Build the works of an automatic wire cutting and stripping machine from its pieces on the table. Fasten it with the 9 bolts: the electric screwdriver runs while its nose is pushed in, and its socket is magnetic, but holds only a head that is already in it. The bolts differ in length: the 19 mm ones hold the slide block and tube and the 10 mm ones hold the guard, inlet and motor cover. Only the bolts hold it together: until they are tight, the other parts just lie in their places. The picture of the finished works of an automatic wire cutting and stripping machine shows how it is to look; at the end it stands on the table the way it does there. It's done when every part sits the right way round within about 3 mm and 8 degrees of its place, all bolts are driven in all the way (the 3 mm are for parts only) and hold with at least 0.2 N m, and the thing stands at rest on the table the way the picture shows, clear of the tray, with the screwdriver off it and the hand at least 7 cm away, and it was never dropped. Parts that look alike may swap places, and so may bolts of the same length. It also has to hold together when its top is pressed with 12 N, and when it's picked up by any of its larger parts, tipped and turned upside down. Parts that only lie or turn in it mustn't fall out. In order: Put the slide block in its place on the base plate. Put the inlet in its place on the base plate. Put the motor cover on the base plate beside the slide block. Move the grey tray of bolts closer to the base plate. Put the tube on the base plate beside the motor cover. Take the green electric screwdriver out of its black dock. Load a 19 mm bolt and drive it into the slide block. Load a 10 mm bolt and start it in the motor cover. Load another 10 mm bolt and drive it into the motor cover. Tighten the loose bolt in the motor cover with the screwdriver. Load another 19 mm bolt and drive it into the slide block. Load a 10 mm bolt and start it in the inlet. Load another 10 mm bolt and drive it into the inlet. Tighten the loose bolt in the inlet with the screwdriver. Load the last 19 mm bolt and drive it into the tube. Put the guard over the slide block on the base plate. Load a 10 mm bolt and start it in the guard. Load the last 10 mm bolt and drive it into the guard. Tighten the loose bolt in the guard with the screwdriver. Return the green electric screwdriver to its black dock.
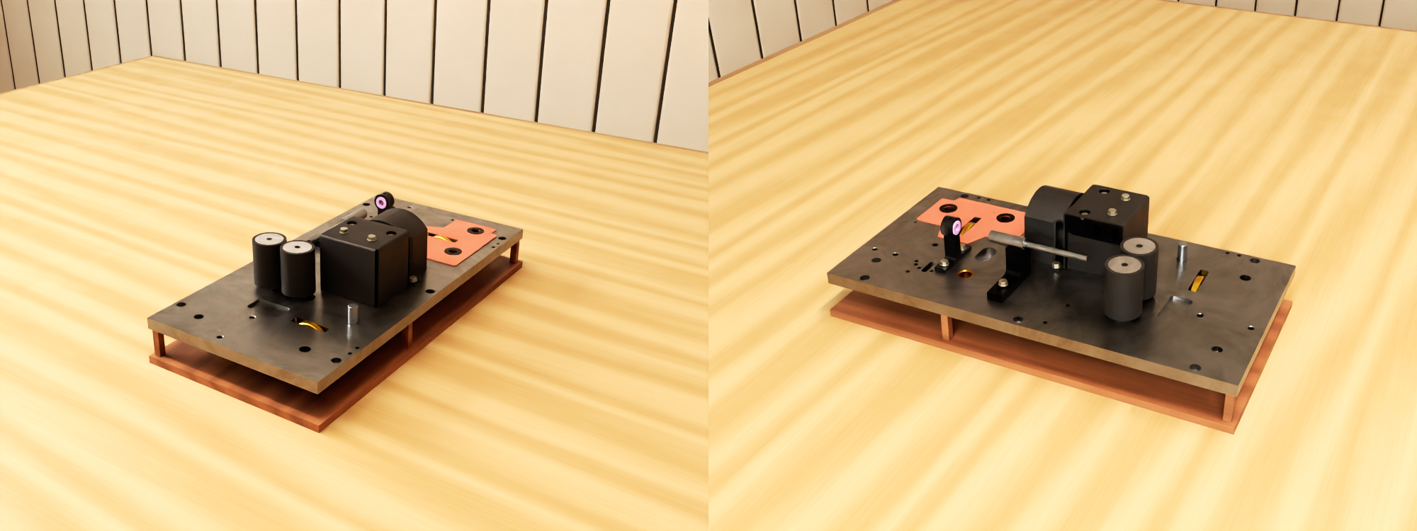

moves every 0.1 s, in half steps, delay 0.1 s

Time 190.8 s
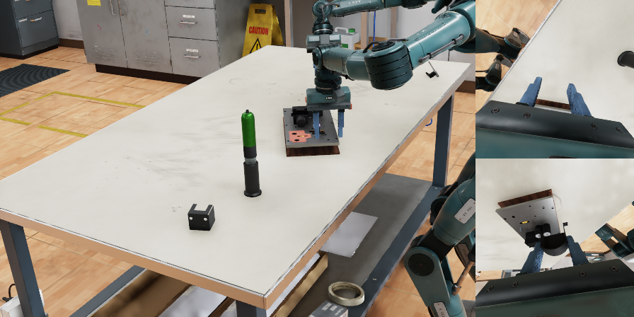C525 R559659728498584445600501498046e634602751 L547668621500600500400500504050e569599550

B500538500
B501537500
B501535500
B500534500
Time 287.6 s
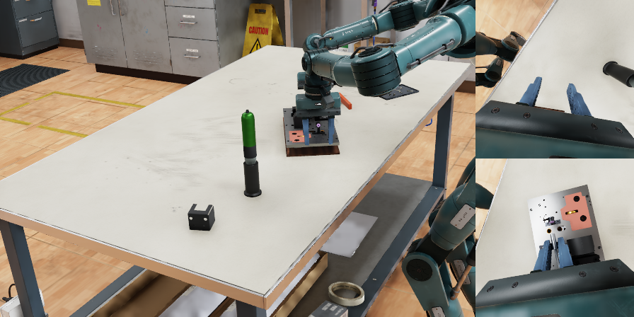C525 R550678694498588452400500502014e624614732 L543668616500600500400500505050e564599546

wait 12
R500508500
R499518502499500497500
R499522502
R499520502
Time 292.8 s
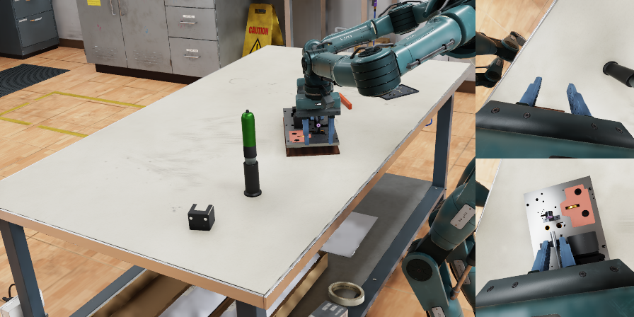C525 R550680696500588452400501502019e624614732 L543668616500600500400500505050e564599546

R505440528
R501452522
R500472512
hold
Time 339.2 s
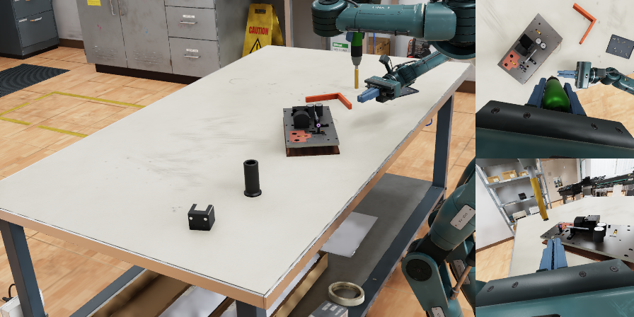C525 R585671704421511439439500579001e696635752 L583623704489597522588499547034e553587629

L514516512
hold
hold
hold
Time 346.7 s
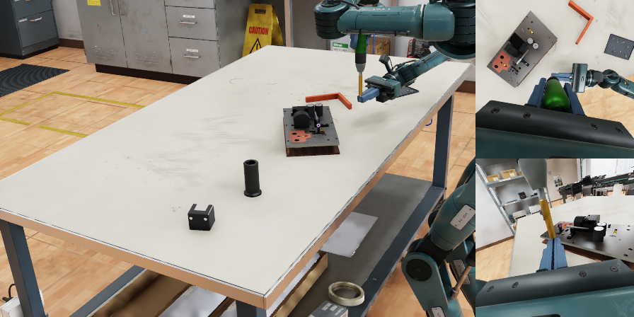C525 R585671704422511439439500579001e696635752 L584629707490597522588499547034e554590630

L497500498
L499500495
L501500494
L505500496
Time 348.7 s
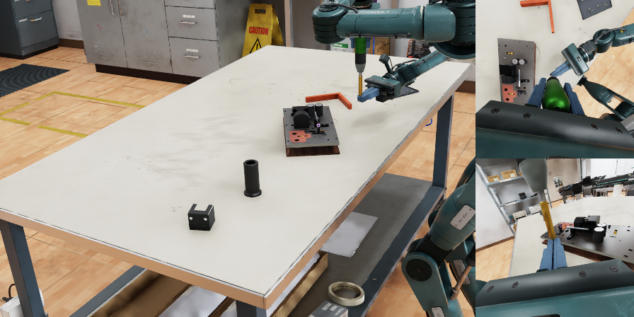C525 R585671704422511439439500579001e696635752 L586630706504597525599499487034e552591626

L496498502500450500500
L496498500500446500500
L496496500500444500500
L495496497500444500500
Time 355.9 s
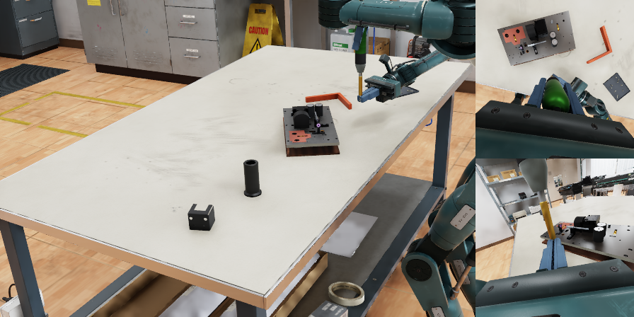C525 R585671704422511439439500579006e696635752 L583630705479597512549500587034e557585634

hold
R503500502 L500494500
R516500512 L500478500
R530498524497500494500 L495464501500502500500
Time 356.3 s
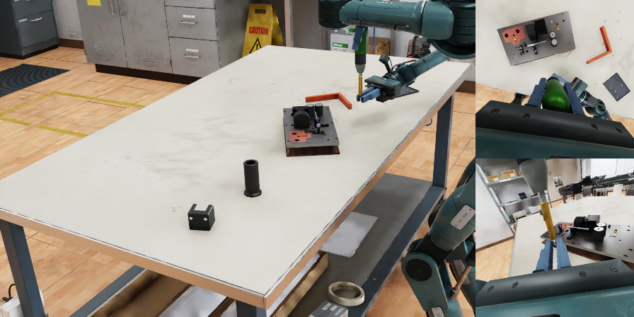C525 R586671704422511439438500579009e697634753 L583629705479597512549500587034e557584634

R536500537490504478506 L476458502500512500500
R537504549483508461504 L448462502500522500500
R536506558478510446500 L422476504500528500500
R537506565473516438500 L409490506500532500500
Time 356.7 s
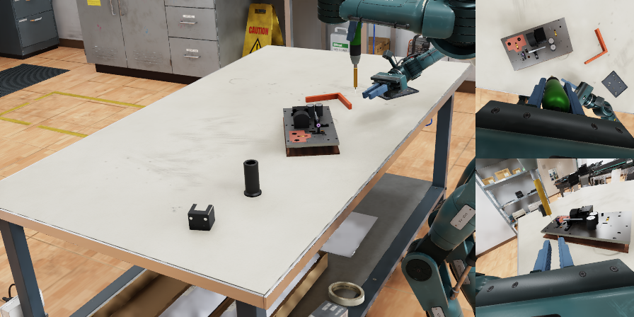C525 R594672713423523440444520580013e702621759 L575622706481597514559499581034e554581630

R535508571472522436500 L414502506500530500500
R535510575472526436503 L422510504500526500500
R538510575474530437500 L426518501500526500500
R539510573476532438500 L428524500500526500500
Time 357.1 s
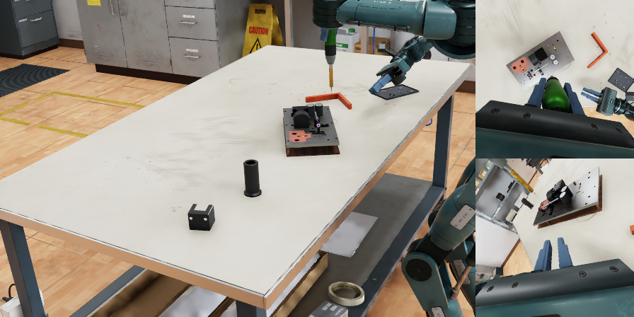C525 R602673729430546446477556579016e703604765 L557623707485597518575499567034e551583624

R536510574477536439500 L433530501501524503500
R532512576479540440503 L443534499501522503500
R529512574483544442500 L462534499502514501500
R530512572484548443500e487462506 L482530499500506500500
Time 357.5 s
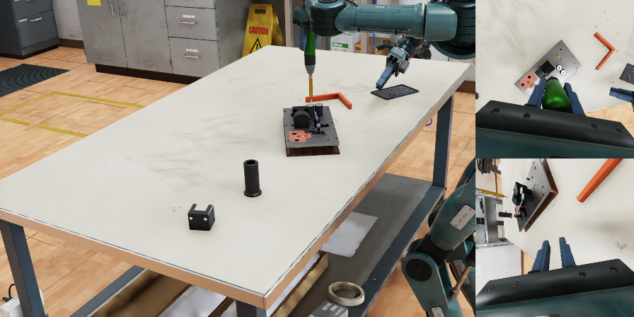C525 R609676745442568455527568568019e703595766 L543630707488597521585499553034e550588620

R533512572488552445500 L497516498
R533512574490552448503e492484502
R534512573494556450500 L501498498500500500500
R535512571496558451500e492496502
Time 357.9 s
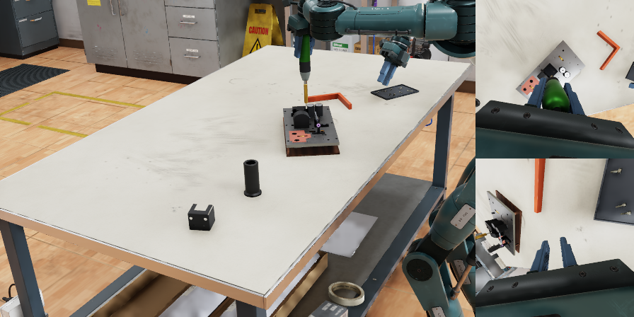C525 R618679763461587470578549539022e701590767 L542634707488597521586499551034e550588620

R532512569498560455500
R534512570502562457503
R534512570507562460500
R533514567510564462500e477504503
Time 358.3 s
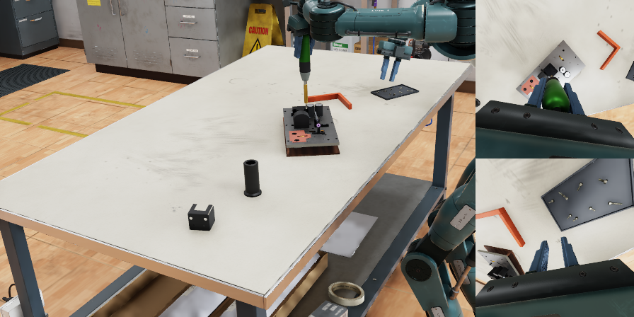C525 R624681777478596483597523503025e697589768 L542634707488597521586499551034e550589620

R527516562512562468500 Le500500500
R523518552513556473500e468506504
R513518537511540481500
R510522522507526488500
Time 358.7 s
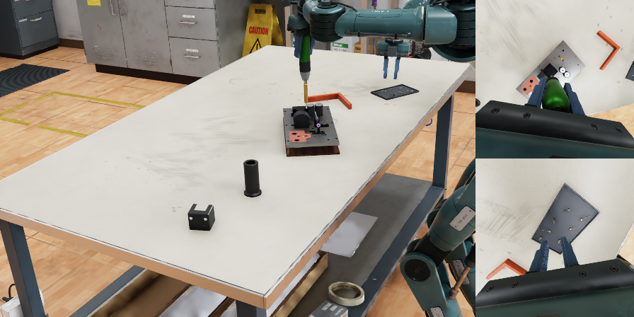C525 R630685790497600498591502460025e691590769 L542634707488597521586499551034e550590620

R505512512505512496500
hold
R501500498500500500500
hold
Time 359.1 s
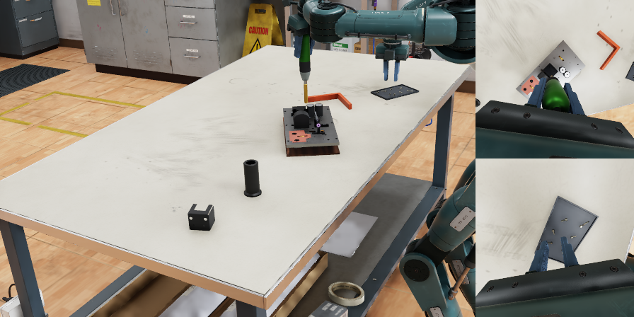C525 R630687791499600500589501455025e689591769 L542633707488597521586499551034e550590620

hold
hold
hold
hold
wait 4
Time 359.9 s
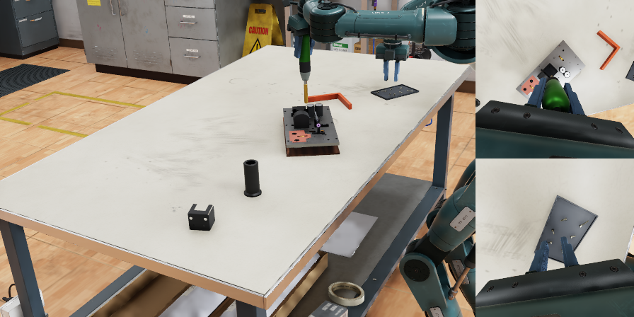C525 R630687791499600500589501455025e689591769 L542634707488597521586499551034e550590620

hold
hold
hold
hold
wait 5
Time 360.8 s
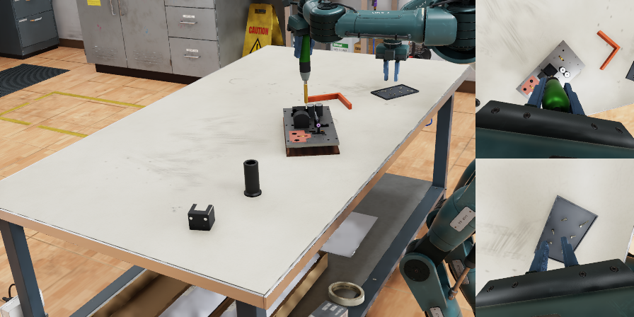C525 R630687791499600500589501455025e689591769 L542634707488597521586499551034e550590620

hold
hold
hold
hold
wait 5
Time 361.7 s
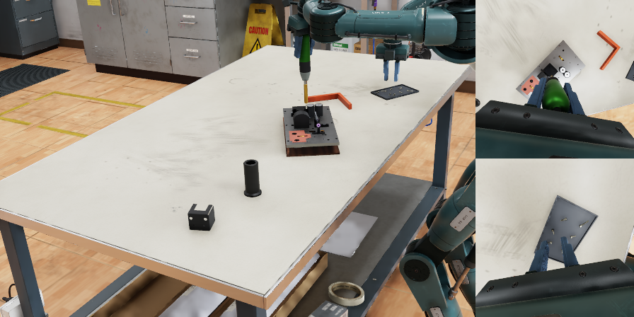C525 R630687791499600500589501455025e689591769 L542634707488597521586499551034e550590620

hold
hold
hold
hold
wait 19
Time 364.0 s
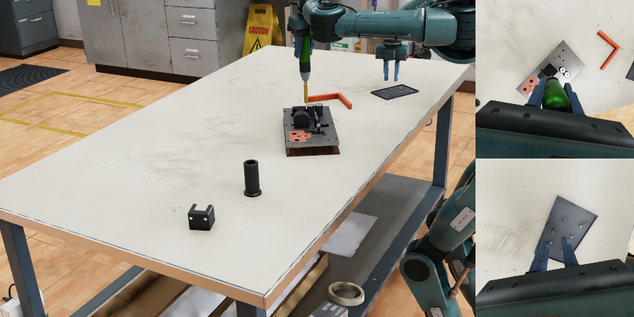C525 R630687791499600500589501455025e689591769 L542634707488597521586499551034e550590620

hold
hold
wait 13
R500502500500500500493
R497518501 L500502500
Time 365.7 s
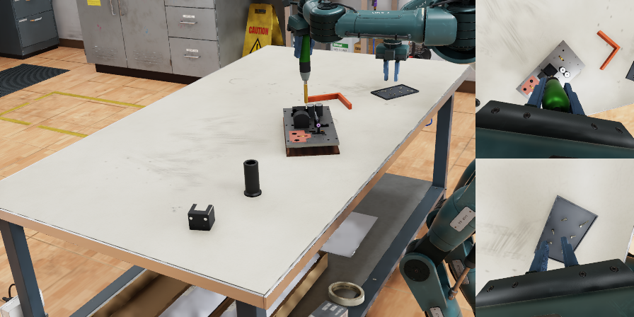C525 R630687791499600500589501455024e689591769 L542634707488597521586499551034e550590620

R497536501500500500488e488526500 L499508497
R498540499 L499508497
R500534500 L500502500
R499524502
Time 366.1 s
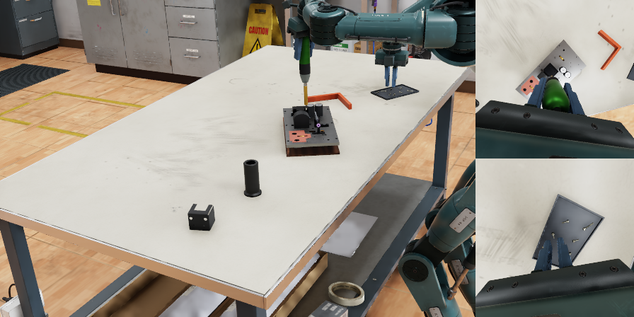C525 R630695791499600500589501455012e686595769 L542635707488597521586499551034e550591620

R502520501 L500502500
hold
hold
R500502500501500498487
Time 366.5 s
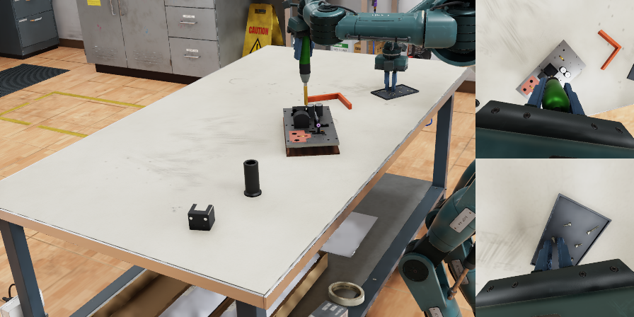C525 R630697791499600500589501455012e685596769 L542635707488597521586499551034e550591620

hold
R499502502500500500500
hold
R502502501
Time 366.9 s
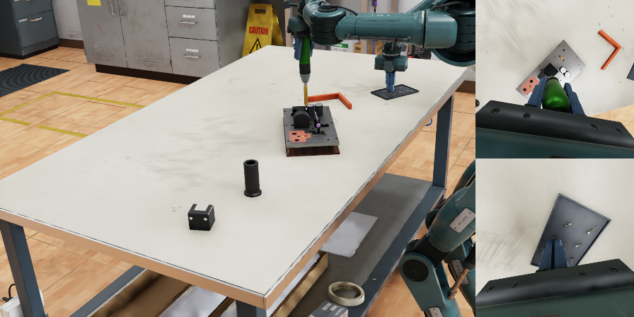C525 R630697791500600500589500455001e685596769 L542635707488597521586499551034e550591620

hold
hold
hold
hold
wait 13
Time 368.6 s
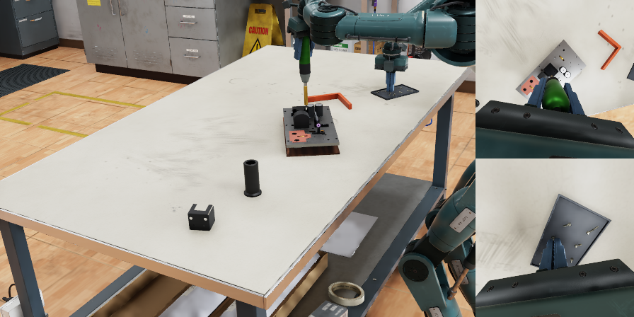C525 R630697791500600500589500455001e685596769 L542635707488597521586499551034e550591620

hold
L499500502
L499496502
hold
L501496503
L501498503
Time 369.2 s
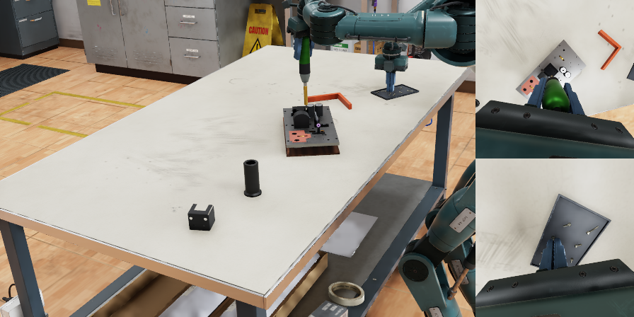C525 R630697791500600500589500455001e685596769 L542635707488597521586499551034e550591621

L502502501
L502504501
hold
hold
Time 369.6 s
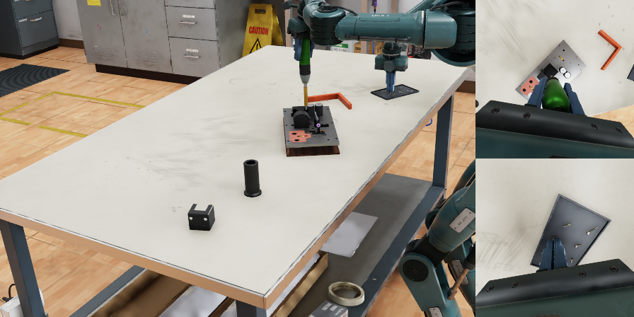C525 R630697791500600500589500455001e685596769 L542636707488597521586500551034e550591621

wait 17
R500490500 L500500500
R499472502e519496499 L500502500
R495456497498494503500 L499506497503500499500
R492452486493480505500 L499510497
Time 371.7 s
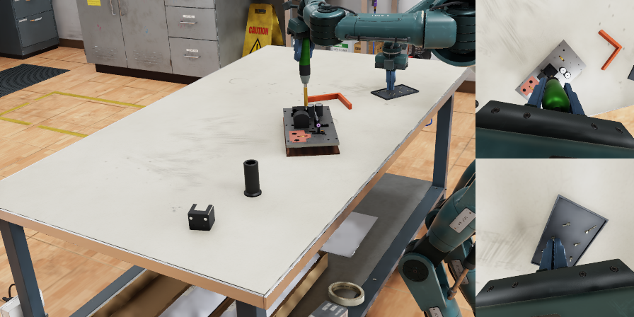C525 R630693791500600500589500455001e689595769 L542636707488597521586499551034e550592620

R485456470487462511500 L501510498
R476468457481446517500 L500508500
R472476447480436523500 L501506498
R470480439480432528500 L500510500
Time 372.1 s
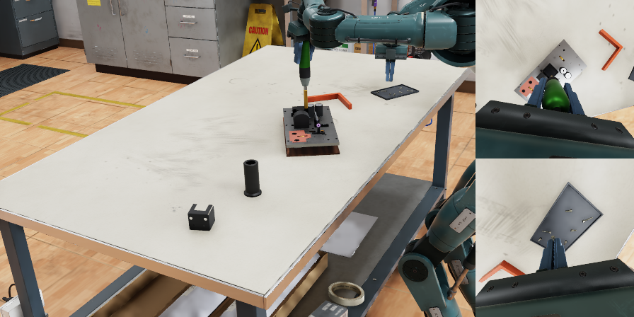C525 R626685784492599488599507486001e693594769 L542638707488597522586499551034e550593620

R471484435482432531500 L500510500
R472486433486434533500
R470488432488434537500 L502508501
R465488432490436542500
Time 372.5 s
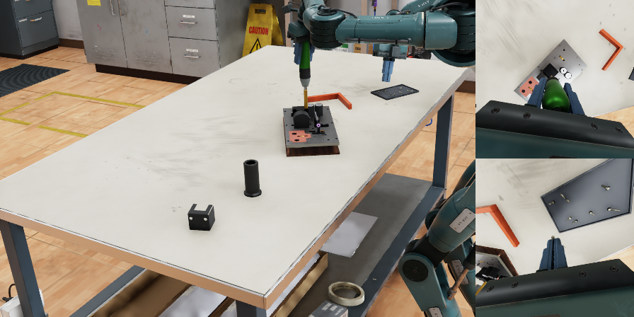C525 R619681768479592467586534538001e695597768 L542639707488597522586499551034e550593620

R464488431490438545500
R465486429492440546500 L500508500
R465488429495442550500
R464490431497444554500
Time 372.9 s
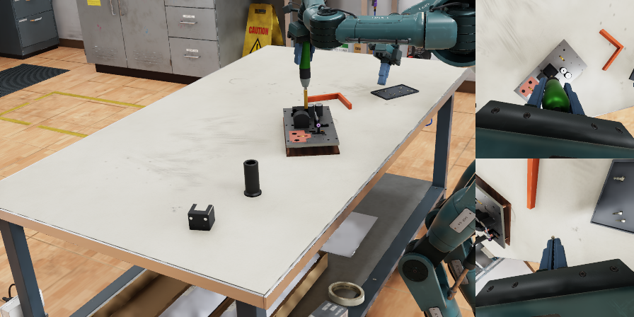C525 R612678754469581451551558564001e695601768 L542639707488597522586499551034e550593620

R462490430500448556500 L500510500
R460488429501450558500e485522498
R462488430502454561500
R465490429504456562500
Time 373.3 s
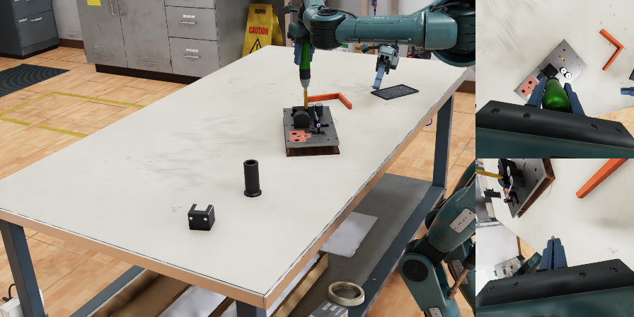C525 R603676737458564435489567573001e692606767 L542639707488597522586499551034e550593620

R466490430505458563500
R465490432506462566500 L499508502
R465492432507466568500
R465494429506470570500
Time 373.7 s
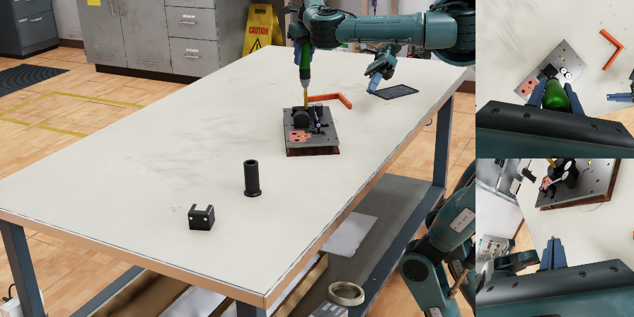C525 R596674724453547425445550567001e689616765 L542639707488597522586499551034e550593620

R465494429509474569500 L502508501
R467492433508480567500 L501508503
R473492443506486554500
R476494457505492535500 L499508502
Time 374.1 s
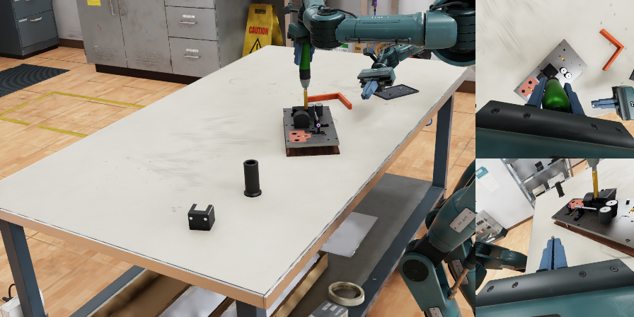C525 R589672708449526418418512556001e686629760 L542639707488597522586499551034e550593620

R484496472503496518500 L500508500
R493500489
L500508500
R500500500500500500500 L502510501
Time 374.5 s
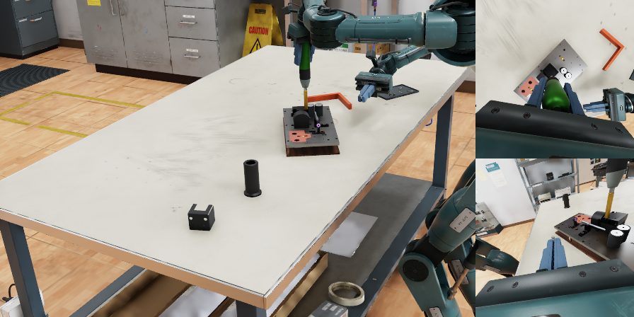C525 R586671704448521417415500553001e684631758 L542639707488597522586499551034e550593620

R500500500
hold
L500508500
hold
